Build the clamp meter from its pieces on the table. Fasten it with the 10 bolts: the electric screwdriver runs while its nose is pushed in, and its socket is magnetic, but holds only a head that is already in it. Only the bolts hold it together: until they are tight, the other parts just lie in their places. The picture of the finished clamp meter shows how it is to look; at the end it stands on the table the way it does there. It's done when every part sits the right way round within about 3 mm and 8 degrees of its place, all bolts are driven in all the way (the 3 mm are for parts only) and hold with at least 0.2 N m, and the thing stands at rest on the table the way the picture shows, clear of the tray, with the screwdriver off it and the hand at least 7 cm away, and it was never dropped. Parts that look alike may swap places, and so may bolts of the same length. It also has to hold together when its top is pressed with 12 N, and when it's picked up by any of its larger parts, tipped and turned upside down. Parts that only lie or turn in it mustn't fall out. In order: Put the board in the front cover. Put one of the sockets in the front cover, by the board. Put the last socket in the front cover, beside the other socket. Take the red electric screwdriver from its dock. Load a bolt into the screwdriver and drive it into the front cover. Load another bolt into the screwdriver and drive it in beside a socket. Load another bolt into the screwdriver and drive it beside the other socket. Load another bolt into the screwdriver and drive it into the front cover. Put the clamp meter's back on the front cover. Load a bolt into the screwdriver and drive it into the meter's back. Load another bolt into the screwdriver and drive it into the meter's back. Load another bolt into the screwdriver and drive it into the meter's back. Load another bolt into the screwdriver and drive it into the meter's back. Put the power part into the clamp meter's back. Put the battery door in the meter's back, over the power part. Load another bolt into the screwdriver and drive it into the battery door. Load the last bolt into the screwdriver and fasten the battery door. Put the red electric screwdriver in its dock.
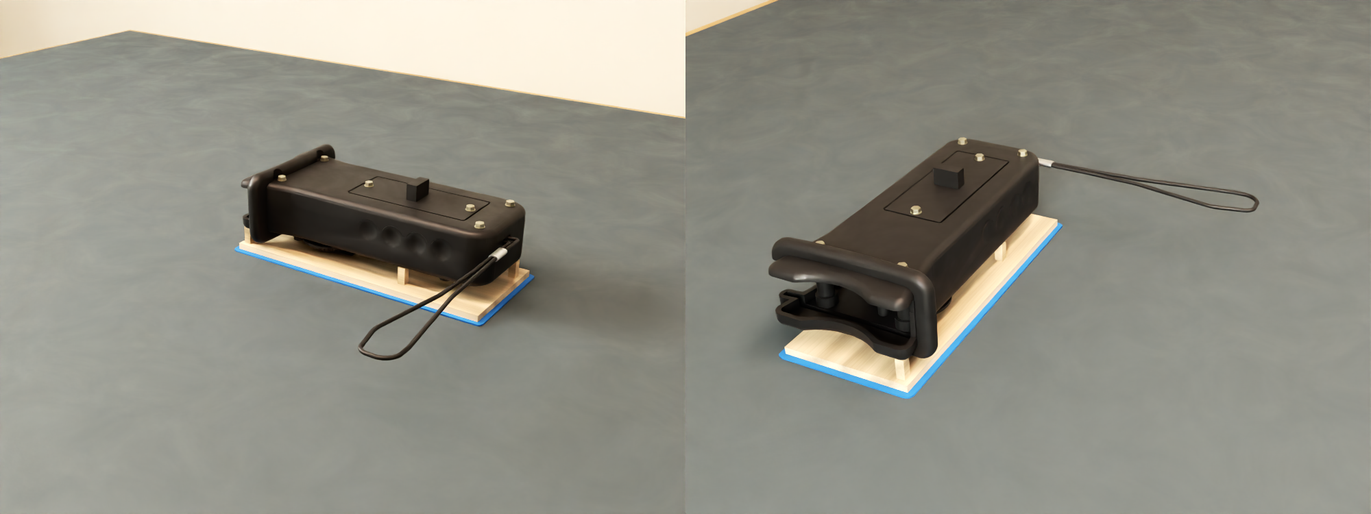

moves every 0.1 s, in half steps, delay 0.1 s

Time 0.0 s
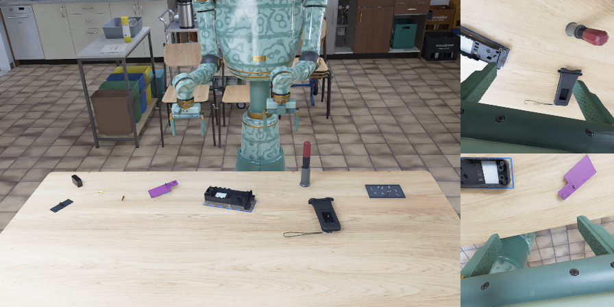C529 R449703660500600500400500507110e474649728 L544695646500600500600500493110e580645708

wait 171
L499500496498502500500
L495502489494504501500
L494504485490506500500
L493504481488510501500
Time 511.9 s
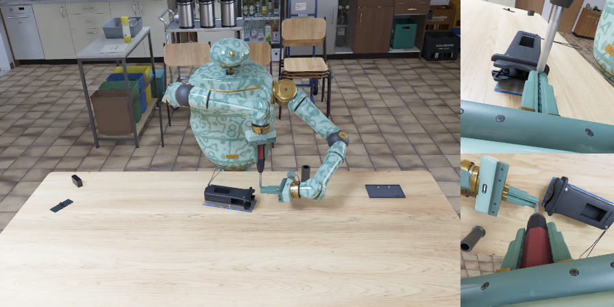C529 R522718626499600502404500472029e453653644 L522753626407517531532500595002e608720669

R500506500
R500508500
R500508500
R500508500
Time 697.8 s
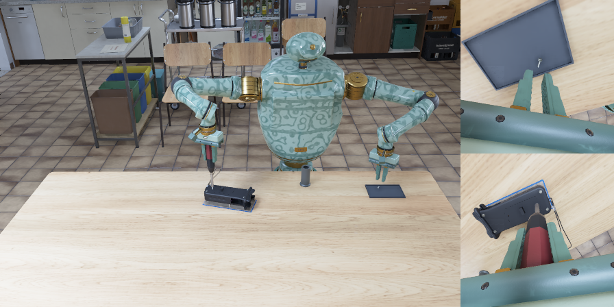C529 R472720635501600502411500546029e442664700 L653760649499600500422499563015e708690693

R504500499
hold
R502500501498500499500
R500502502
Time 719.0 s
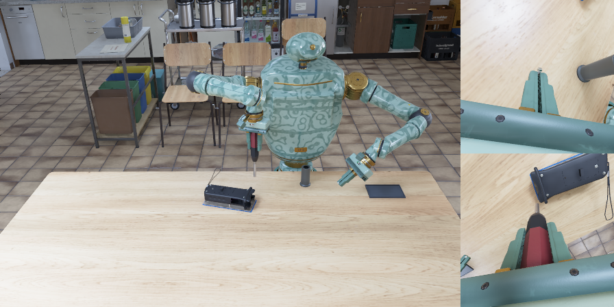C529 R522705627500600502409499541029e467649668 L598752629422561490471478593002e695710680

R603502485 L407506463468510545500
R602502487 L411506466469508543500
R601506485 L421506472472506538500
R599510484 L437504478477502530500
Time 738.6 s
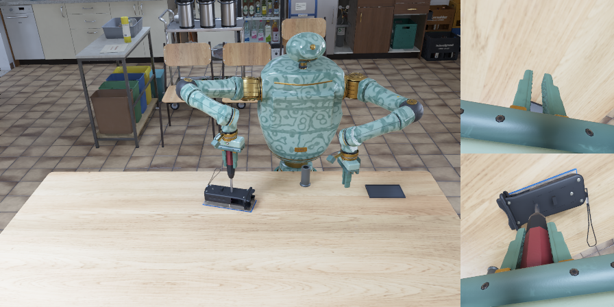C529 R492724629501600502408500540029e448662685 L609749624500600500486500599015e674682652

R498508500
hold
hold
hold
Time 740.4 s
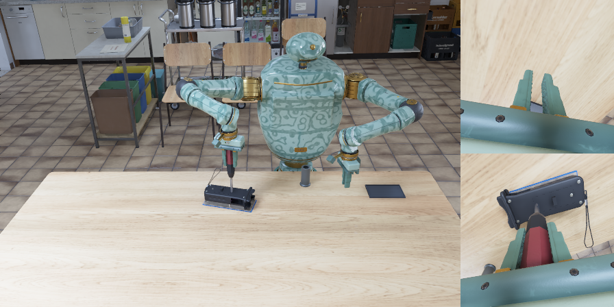C529 R492723629501600502406500535029e449662685 L609749624500600500486500599015e674682652

hold
R500490502
R500496502
L500500500
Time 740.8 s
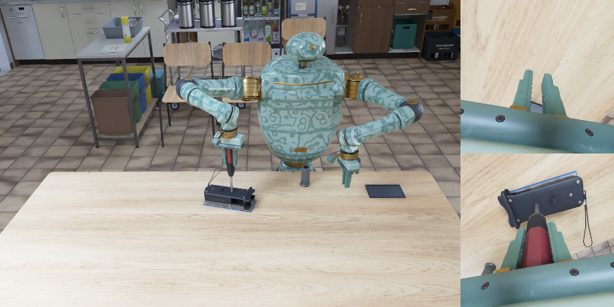C529 R492722629501600502406500535029e449661685 L609749624500600500486500599015e674682652

hold
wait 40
R500496502
R500492502
R500484502
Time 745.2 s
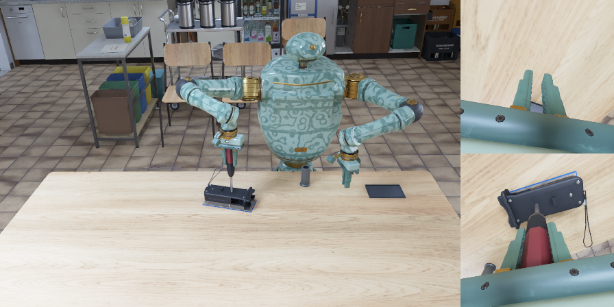C529 R492722629501600502406500535029e449661685 L609749624500600500486500599015e674682652

R500468502
R505452503
R519444510
R535444516
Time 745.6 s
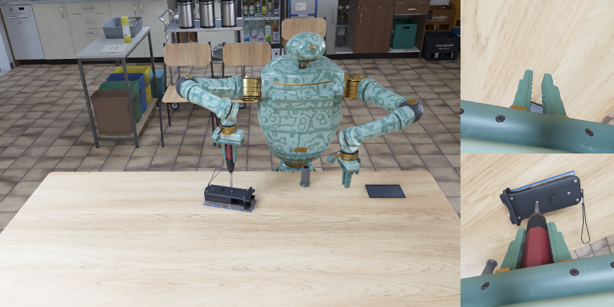C529 R493714629501600502406500535029e449658686 L609749624500600500486500599015e674682652

R557454529
R575466537
R588476538
R595482536
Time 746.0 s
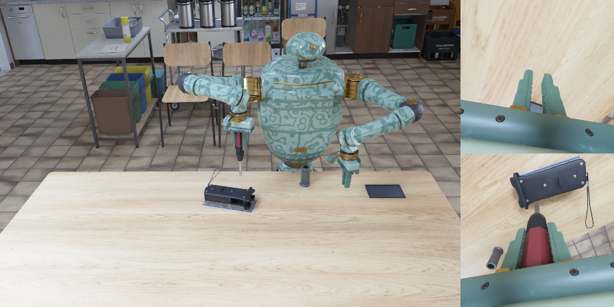C529 R507706635500600502406500535029e454653682 L609749624500600500486500599015e674682652

R598488540
R599494544e547480457
R601496541
R600496537
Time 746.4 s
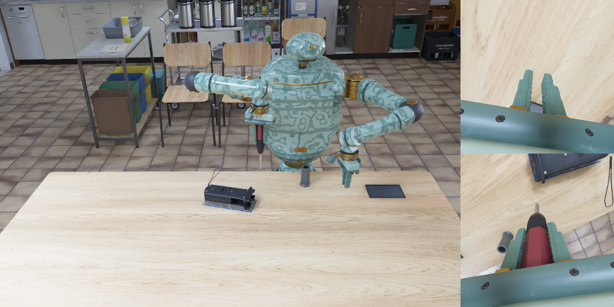C529 R528704644500600502406499535029e465648672 L609749624500600500486500599015e674682652

R597498536
R597502536
R600506537
R600512537
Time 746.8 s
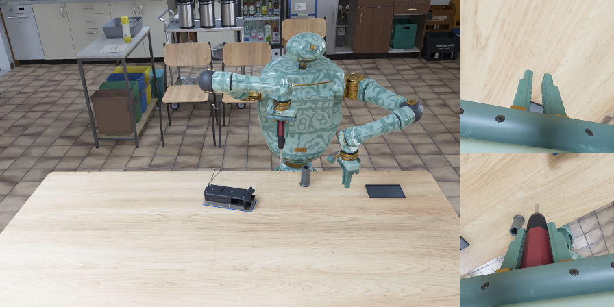C529 R550704651500600502406499535029e481646661 L609749624500600500486500599015e674682652

R593518537
R580520532
R558524527
R540524519
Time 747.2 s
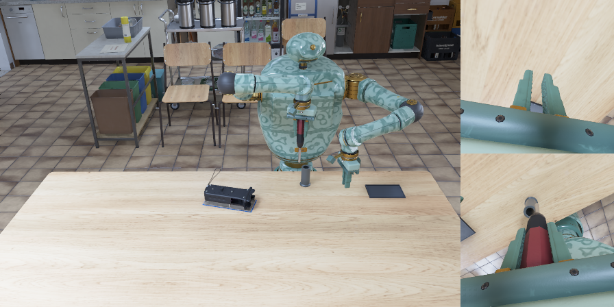C529 R569708658500600502406499535029e498647654 L609749624500600500486500599015e674682652

R521518509
R507510504
hold
hold
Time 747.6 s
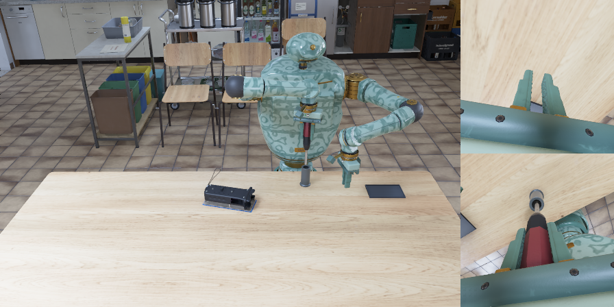C529 R573712660501600502406500535029e501649652 L609749624500600500486500599015e674682652

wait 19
R500500502
R500504502
R502516501
R502530501
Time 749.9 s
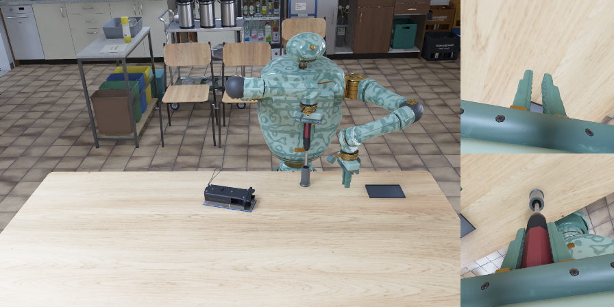C529 R573713660501600502406500535029e501650652 L609749624500600500486500599015e674682652

R500544502
R500552502
R500554502
R499552502
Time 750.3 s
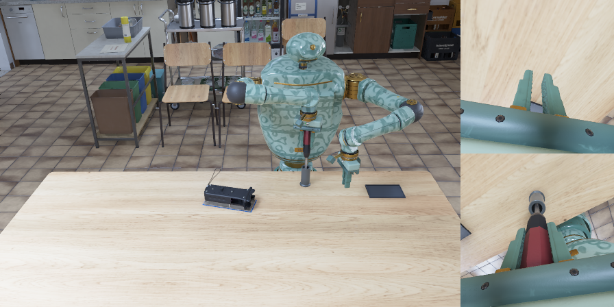C529 R574725660500600502406500535029e503657649 L609749624500600500486500599015e674682652

R499542502
R500528502
R500514502502500500500
hold
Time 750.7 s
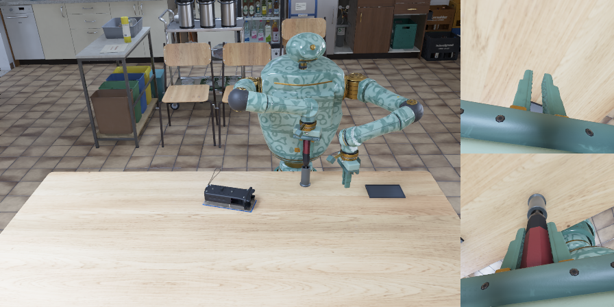C529 R573733660500600502406500535029e504662648 L609749624500600500486500599015e674682652

R500498500
hold
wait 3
R500500502
R500502502
